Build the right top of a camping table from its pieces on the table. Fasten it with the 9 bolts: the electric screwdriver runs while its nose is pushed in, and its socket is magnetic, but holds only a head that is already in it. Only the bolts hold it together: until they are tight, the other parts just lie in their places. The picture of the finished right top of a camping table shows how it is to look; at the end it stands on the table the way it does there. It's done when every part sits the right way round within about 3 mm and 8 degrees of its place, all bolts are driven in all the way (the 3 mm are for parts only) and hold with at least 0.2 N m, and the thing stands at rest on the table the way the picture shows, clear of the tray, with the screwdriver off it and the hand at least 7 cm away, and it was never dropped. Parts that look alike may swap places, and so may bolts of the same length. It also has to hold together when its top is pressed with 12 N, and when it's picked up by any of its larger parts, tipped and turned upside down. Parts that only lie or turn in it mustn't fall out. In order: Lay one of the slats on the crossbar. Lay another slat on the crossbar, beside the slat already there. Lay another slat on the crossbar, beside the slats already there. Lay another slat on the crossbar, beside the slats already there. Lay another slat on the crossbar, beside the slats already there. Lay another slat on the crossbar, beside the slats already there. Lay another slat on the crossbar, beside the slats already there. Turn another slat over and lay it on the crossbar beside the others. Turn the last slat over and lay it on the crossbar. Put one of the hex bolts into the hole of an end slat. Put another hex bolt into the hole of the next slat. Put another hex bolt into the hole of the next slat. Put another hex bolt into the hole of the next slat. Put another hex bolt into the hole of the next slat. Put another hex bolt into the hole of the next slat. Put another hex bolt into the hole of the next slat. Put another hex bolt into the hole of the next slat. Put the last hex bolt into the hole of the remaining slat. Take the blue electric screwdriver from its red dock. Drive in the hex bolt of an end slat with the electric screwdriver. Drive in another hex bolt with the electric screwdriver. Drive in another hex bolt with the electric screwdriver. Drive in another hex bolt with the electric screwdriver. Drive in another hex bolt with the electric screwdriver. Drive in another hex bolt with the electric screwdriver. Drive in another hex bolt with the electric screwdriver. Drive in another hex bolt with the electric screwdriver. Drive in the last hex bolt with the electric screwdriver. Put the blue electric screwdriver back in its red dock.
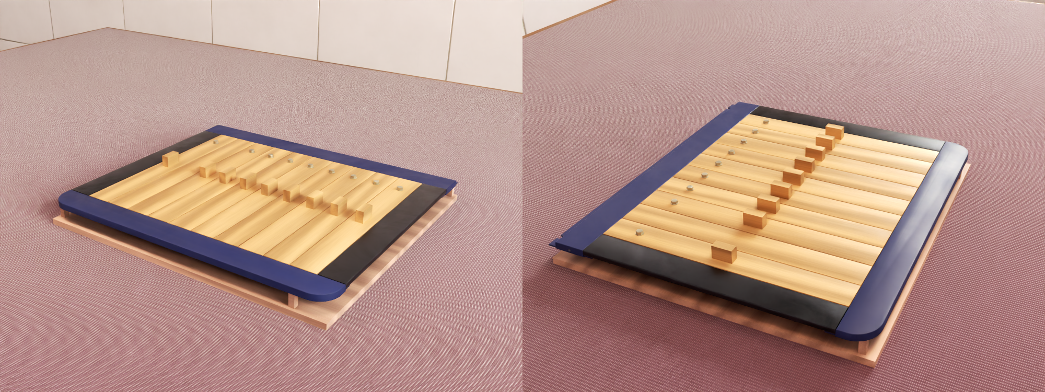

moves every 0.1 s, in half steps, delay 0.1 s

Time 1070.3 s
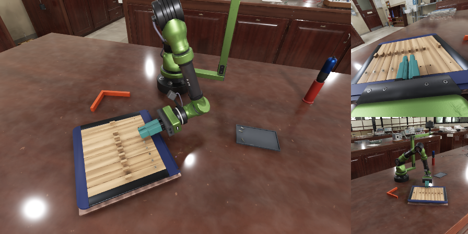C542 R471615360411521461459499591006e495530390

hold
hold
hold
hold
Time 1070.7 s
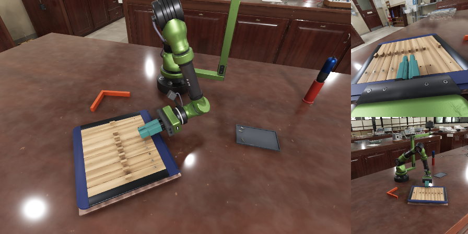C542 R471615360411521461459499591006e495530390

hold
hold
hold
hold
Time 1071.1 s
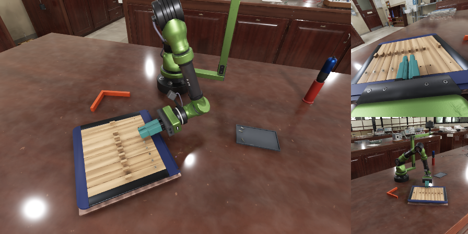C542 R471615360411521461459499591006e495530390

hold
hold
hold
hold
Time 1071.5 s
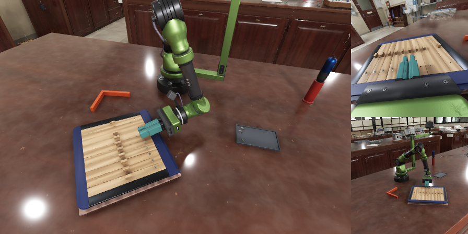C542 R471615360411521461459499591006e495530390

hold
hold
hold
hold
hold
